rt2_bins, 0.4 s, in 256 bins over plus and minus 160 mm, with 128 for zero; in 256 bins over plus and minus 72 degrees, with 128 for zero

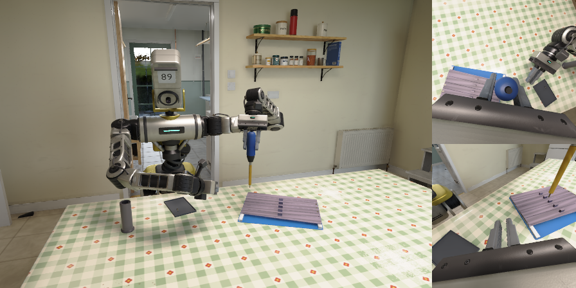R 395 126 121, -62 65 -44, 67 73 15, 12. L 434 261 296, 45 -24 -86, -48 -88 0, 33. Base. Camera 1322 -116 554, -93 25 -25, 26 96 0

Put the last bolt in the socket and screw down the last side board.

0 100 78 112 97 86 163 228 152 193 111 128 128 121 255 128 128 128
